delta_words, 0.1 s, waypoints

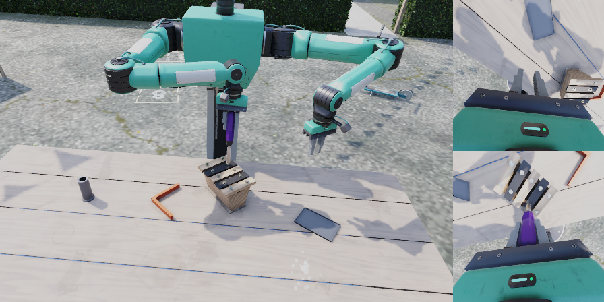R 39 612 994, -1 99 -12, -99 1 16, 29. L 344 647 909, 0 100 1, -90 0 -44, 22. Base. Camera 1659, 2 59 81, 100 -4 0

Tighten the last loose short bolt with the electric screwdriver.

R left 2 down 2 near 7 tipaway 1 close 29 L left 1 tipaway 0 B500500500
